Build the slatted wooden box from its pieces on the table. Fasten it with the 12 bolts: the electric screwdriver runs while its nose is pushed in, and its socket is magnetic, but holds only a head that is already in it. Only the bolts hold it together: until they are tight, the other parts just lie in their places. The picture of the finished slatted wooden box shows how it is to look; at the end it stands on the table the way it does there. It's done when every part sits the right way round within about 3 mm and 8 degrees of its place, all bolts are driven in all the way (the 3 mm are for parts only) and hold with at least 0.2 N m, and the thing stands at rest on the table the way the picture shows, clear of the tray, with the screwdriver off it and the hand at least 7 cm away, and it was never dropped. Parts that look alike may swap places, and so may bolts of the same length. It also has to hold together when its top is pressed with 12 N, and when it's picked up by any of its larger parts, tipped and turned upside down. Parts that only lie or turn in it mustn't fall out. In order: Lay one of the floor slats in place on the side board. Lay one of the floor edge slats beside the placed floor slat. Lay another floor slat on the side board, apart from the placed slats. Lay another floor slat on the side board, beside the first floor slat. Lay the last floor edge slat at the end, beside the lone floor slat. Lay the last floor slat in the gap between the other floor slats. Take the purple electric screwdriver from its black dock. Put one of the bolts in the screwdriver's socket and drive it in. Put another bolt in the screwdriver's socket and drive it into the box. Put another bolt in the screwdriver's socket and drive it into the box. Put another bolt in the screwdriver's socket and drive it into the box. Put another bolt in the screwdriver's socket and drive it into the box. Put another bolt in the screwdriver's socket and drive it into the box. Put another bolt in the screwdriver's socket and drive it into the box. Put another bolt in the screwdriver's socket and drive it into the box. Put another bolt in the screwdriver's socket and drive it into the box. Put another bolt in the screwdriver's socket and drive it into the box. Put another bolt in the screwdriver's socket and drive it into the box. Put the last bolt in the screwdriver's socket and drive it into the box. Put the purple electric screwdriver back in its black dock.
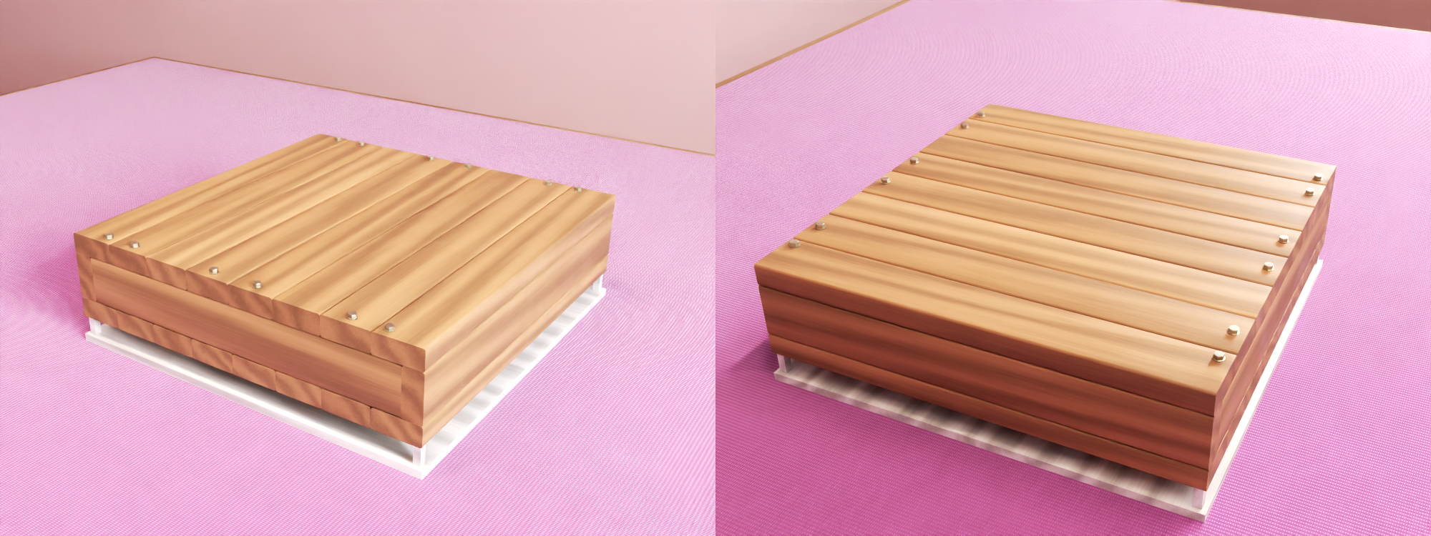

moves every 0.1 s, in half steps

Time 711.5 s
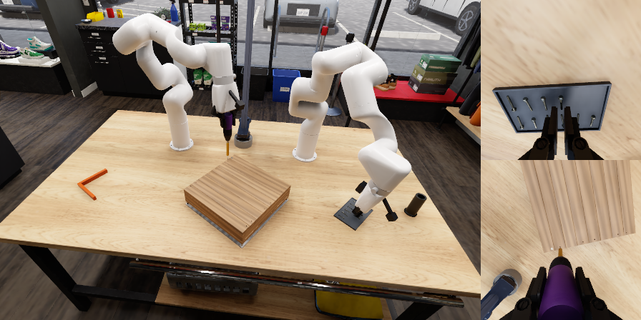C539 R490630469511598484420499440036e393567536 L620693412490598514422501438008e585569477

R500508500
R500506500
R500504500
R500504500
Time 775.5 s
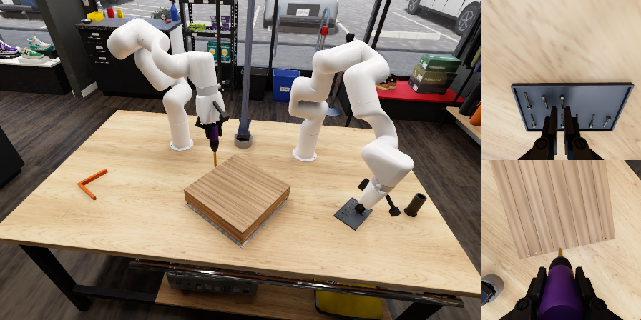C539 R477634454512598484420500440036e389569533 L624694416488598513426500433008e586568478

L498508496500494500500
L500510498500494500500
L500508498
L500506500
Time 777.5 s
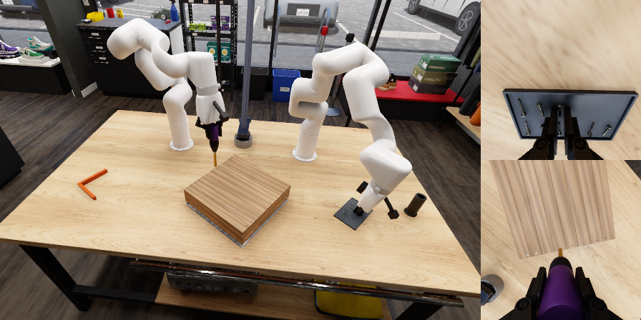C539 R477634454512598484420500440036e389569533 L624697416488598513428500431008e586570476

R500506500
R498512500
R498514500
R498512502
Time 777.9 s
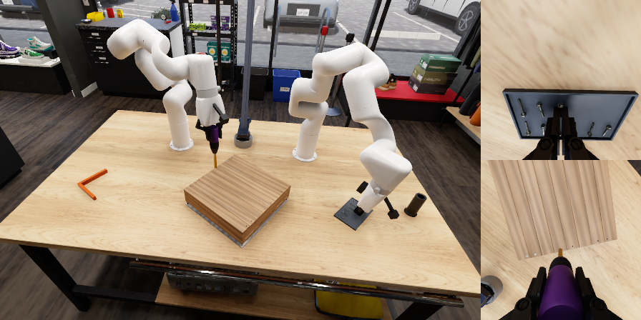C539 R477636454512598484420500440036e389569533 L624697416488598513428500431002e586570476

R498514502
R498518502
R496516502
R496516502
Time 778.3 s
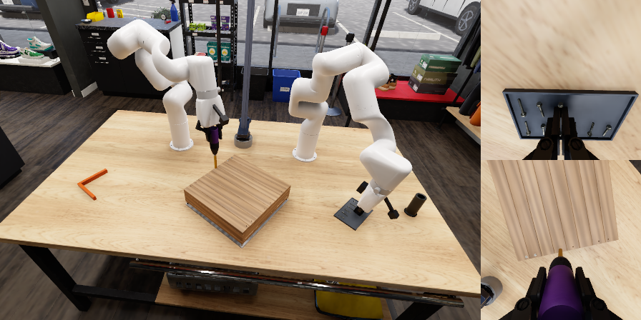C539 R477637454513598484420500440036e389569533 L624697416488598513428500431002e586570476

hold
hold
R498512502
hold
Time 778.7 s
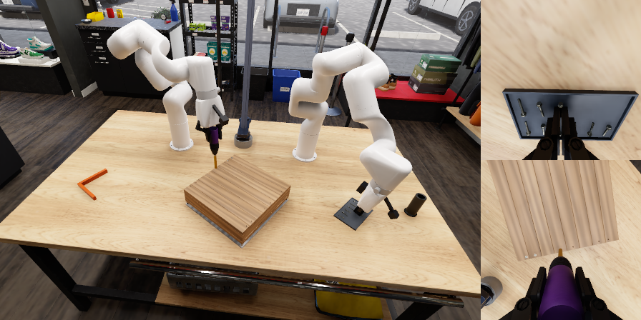C539 R477637454513598484420501440036e389569533 L624697416488598513428500431002e586570476

R498512502
hold
hold
hold
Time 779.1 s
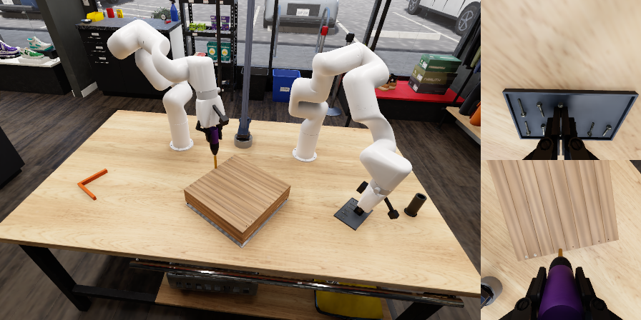C539 R477638454513598484420500440036e389569533 L624697416488598513428500431002e586570476

hold
hold
hold
hold
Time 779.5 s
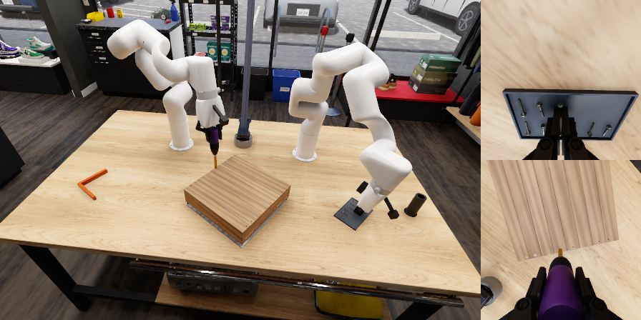C539 R477638454513598484420500440036e389569533 L624697416488598513428500431002e586570476

hold
hold
hold
hold
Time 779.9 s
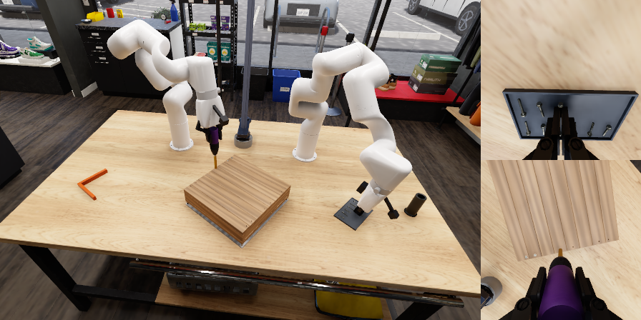C539 R477638454513598484420500440036e389569533 L624697416488598513428500431002e586570476

hold
hold
hold
hold
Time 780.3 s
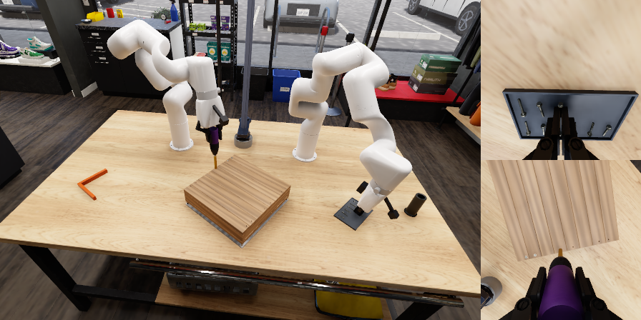C539 R477638454513598484420500440036e389569533 L624697416488598513428500431002e586570476

hold
hold
hold
hold
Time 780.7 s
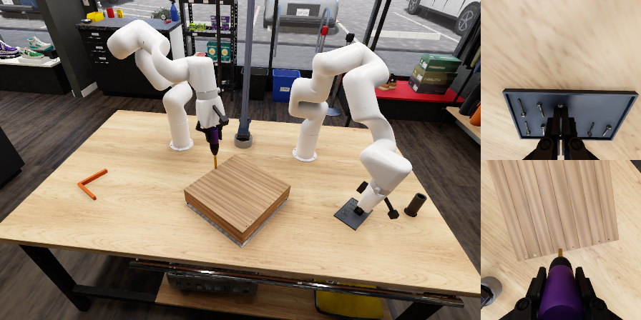C539 R477638454513598484420500440036e389569533 L624697416488598513428500431002e586570476

R498510502 L502498498498500498500
L504500496493500495500
R498512502 L504502496489500489500
L500504498487500487500
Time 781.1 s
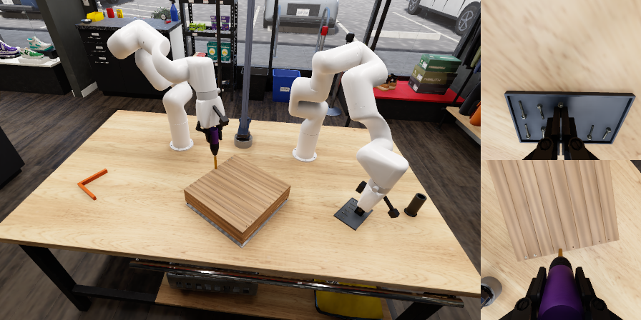C539 R477638454513598484420500440036e389569533 L624697415493599507428500431002e585569477

R498510504 L498508500484500486500
L498510502487500487500
L498510502
L498510502
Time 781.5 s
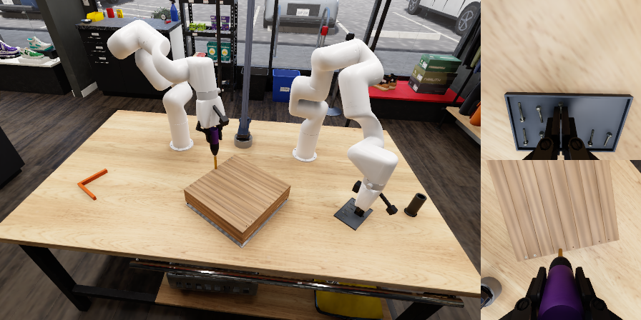C539 R477638454513598483420500440036e389569533 L624697415500600500428500431002e585567481

R498510502
R498512504 L498506502
L498498502
L490486503498506504500
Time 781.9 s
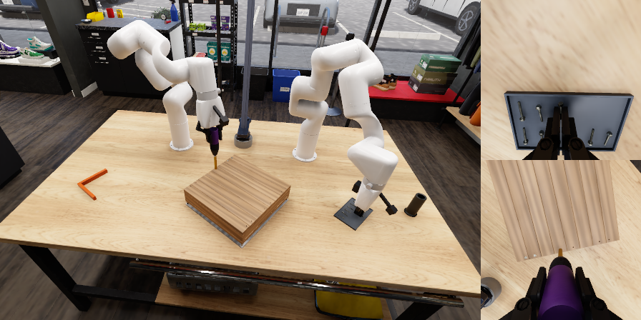C539 R477639454513598483420500440036e389569533 L624697415500600500428500431002e585567481

L478470504495516511500
L460460504492526519500
L437460509491538527500
L418460509486550536500
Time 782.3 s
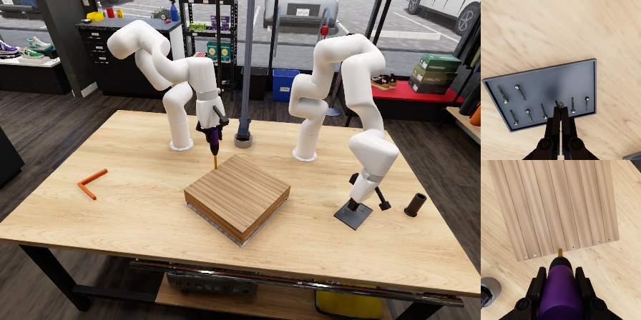C539 R477639454513598483420500440036e389569533 L616691416487599496417487445002e589563491

R496510502 L408460508480556540500
R496512502 L402462508476556543500
L397464511472558543500
R498512504 L399466511468556544500
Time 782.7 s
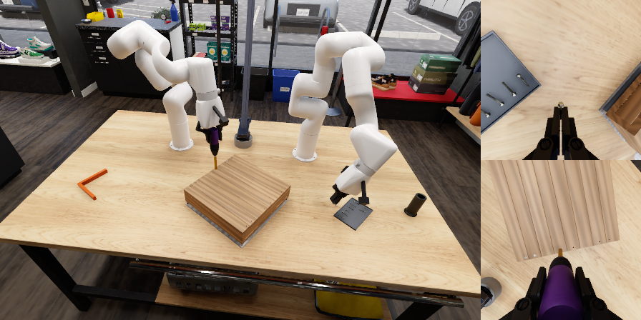C539 R477639454513598483420500440036e389569533 L594682418454588492412453491002e592561499

R496512504 L398466509462554544500
L402464506456550543500
L404466506452546541500
L406468508450542541500
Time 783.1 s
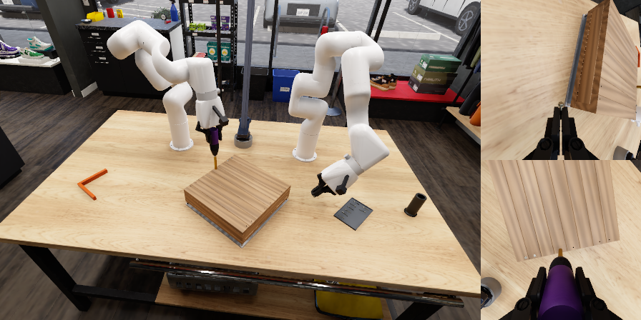C539 R477639454513598483420500440036e388569534 L576676419430571488430436532002e592561501

L403468512448540540500
L405466514444534540500
L403466512440530540500
L405468510440524540500
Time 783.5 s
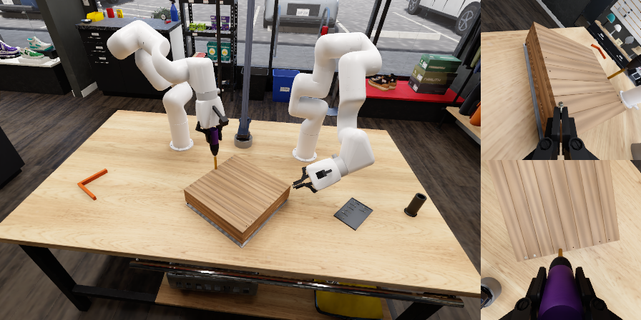C539 R477639454513598483420500440036e388569534 L554668422409540486465445575002e591562497

L403470512442522538500
L410472507447516536500
L416476503459510530500
L428484500472506521500
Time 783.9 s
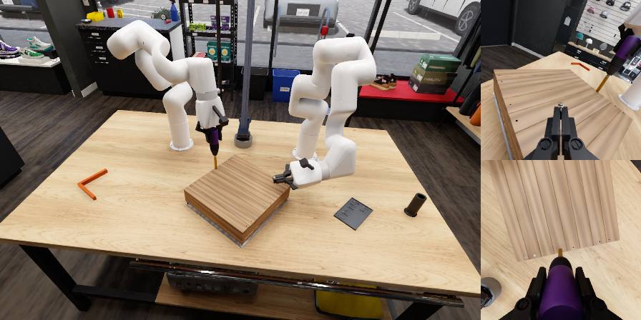C539 R477639454513598483420500440036e388569534 L535662423402513487484468593002e586564489

L443492498485502512500
L463498496495500507500
L478500498498500502500
hold
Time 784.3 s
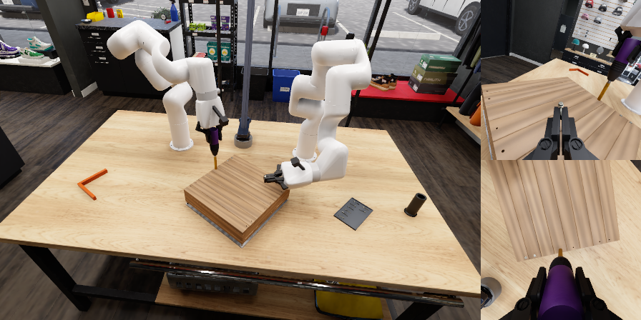C539 R477639454513598483420500440036e388569534 L528661423401509488486472595002e583565486

L498500500
hold
hold
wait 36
R498510502
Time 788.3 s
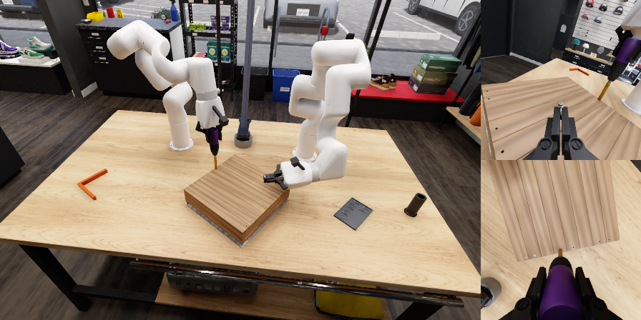C539 R477639454513598483420500440036e388569534 L528662423401509488485471595002e583565486

R498506502
R500496502
R500484502
R508472497500496502500
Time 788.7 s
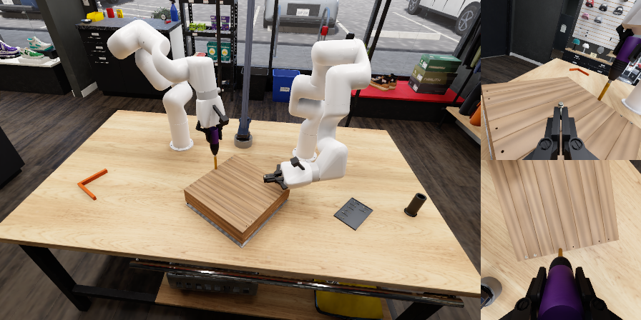C539 R477638454513598483420500440036e389569534 L528662423401509488485471595002e583565486

R523454486502490502500
R543448473502484502500e536480464
R560452460500478502500
R573456450498474500500
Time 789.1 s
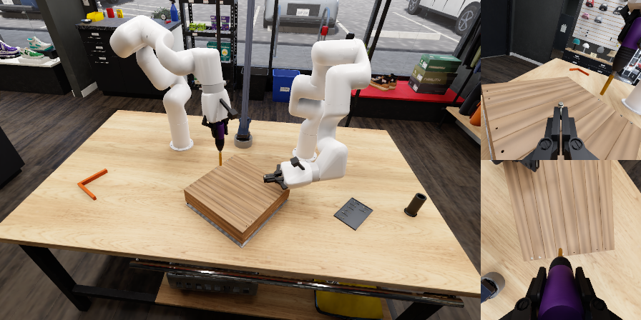C539 R485629449513598485427499432036e396565528 L528662423401509487485471595002e583565486

R583460445500470500500
R584460441500468498500
R584458439498468498500
R582456439498470498500
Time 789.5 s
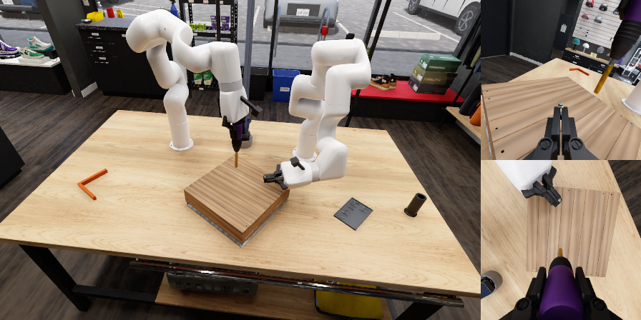C539 R502621437516598489444499417036e418561521 L528662423401509487485471595002e583565486

R583454443500470498500
R579460448498472500500
R570470455498476500500
R557486464498484498500
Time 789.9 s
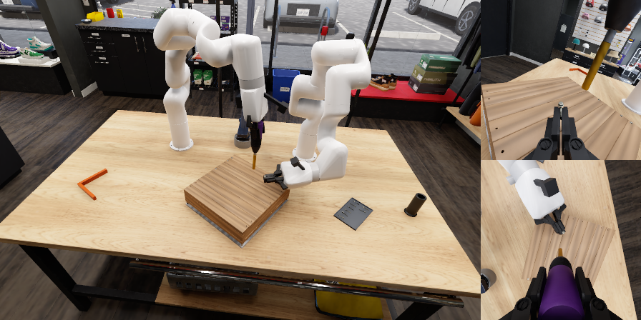C539 R517614428517598492460499408036e445564518 L528662423401509487485471595002e583565486

R539496470498490498500
R522502480
R511502489
R505500493500500498500e512506501
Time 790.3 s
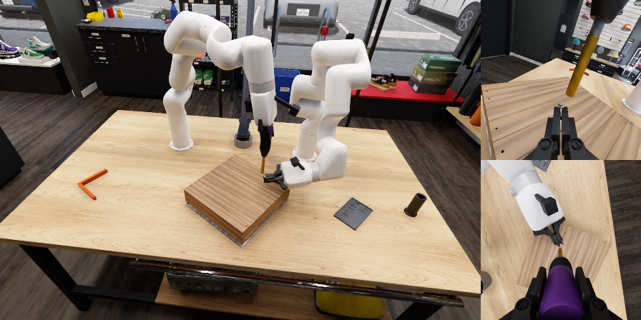C539 R524614423518598492466499406036e453568514 L528662423401509487485471595002e583565486

hold
hold
hold
hold
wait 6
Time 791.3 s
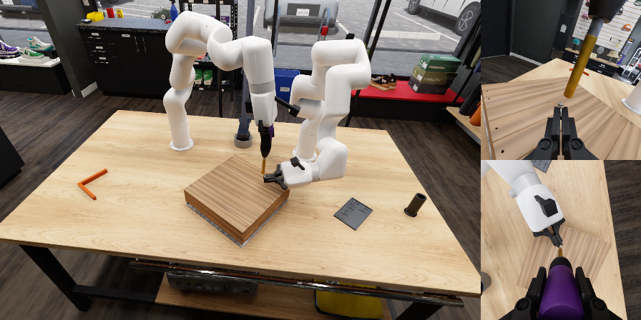C539 R524614422519598492466499406036e454568515 L528662423401509487485471595002e583565486

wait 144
R502500500
R508504497
R512506495
R510506497
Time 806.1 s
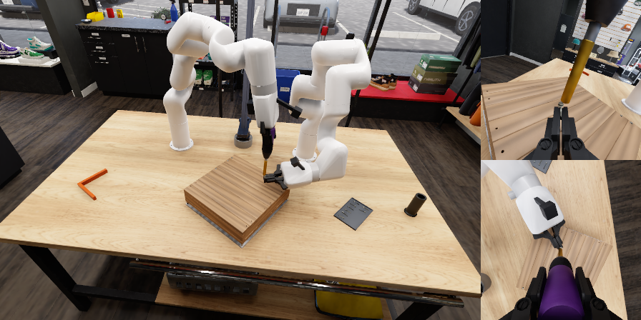C539 R526615422519598492467499406036e456569514 L528662423401509488485471595002e583565486

R504504498500502500500
R500506498 L500498500
R502506498
R500504498
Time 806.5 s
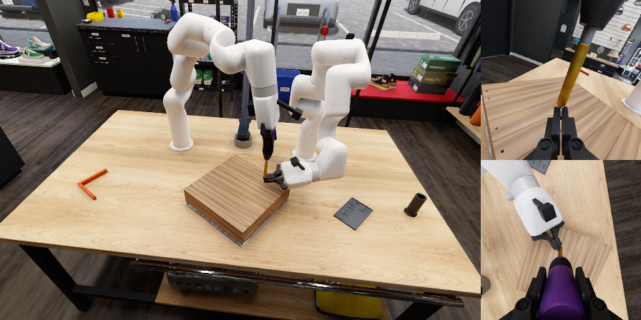C539 R526616421519598492466499406036e456569514 L528662423401509487485471595002e584565486

R502504498
R500504496
L500498498496500500500
R500502496 L500498496482500498500
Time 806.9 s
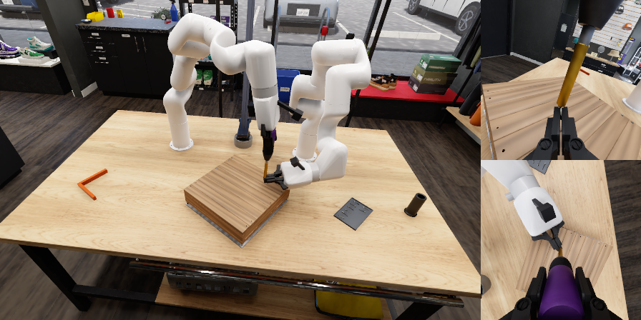C539 R527617421519598493466500406036e457570513 L528662423401510487485473595002e583565486

R500502498 L499498494467500495500
R500500500 L499496494461502494500
L502496496465502496500
L502496496478500498500
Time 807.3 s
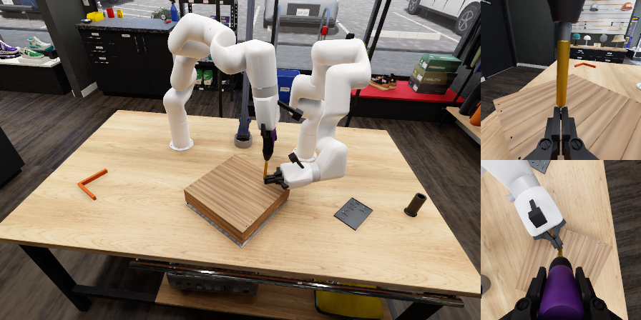C539 R527616421518598493466499406036e457570513 L528662422402510486485498599002e584565486

hold
L500498500
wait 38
R500502500
hold
R500500500498512500500
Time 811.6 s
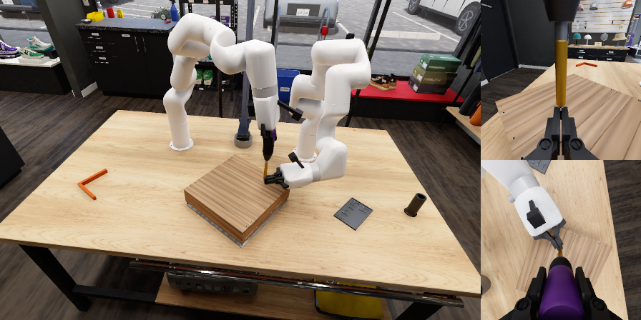C539 R527616421519598493466499406036e457569513 L528662421402510485485499599002e584565486

R500500500500526500500
R500502500500536500500
R500502500500540500500
R500502500500540500500
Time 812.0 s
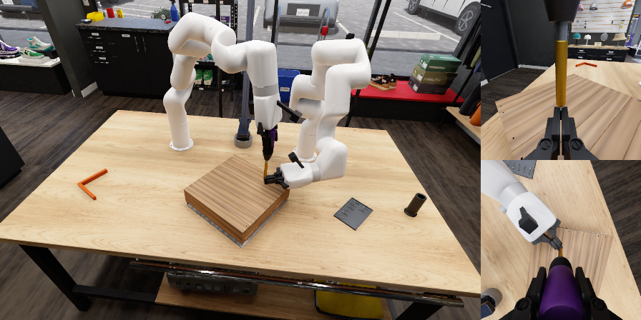C539 R526616421517598489448499414036e457569515 L528662421402510485485499599002e584565486

R500500500500540500500
R500500500500528502500
hold
R498500500500502500500
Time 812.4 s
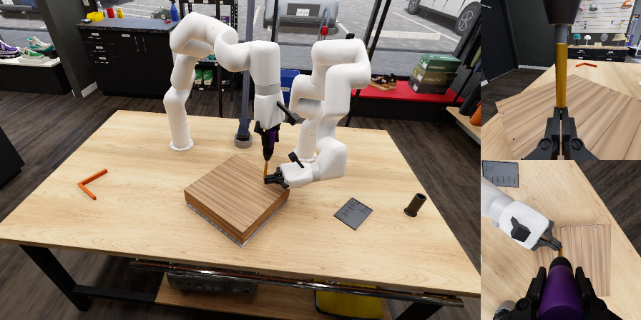C539 R527617421513598485430499429036e458569516 L528662421402510485485499599002e584565486

hold
hold
hold
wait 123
L500500500500500500514
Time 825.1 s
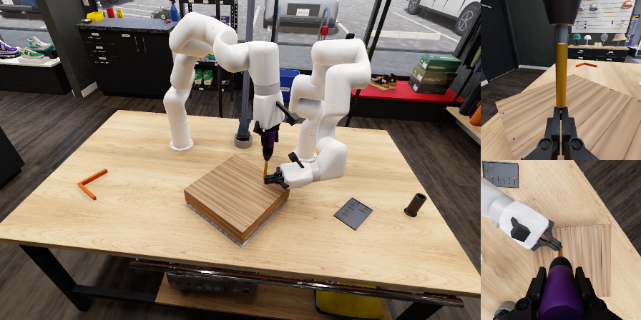C539 R526617421514598485430499429036e457569516 L528662421402510485485499599002e584565486

L500500500500500500510
hold
hold
hold
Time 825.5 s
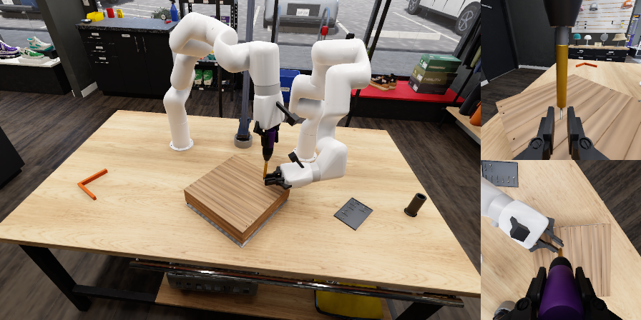C539 R526617421513598485430499429036e457569516 L528662421402510485485499599016e584565486

L504502502
L510502503500500500493
L522502502504500498500
L536502502508500495500
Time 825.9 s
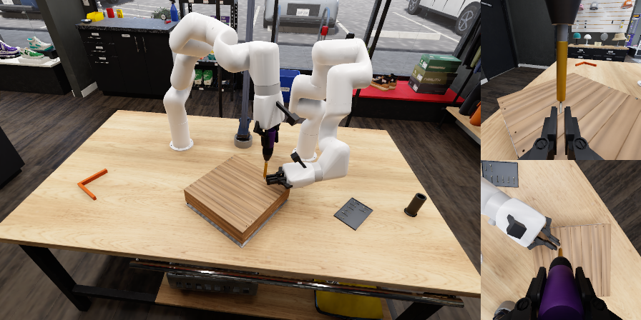C539 R526617421513598485430499429036e457569516 L532662422402511485485498599008e584565487

R492498505 L552506501517496490500
R481500510500502500500 L570514499530494483500
R461502516500504500500 L580520496546492479500
R442506524500504500500 L590524493558488474500
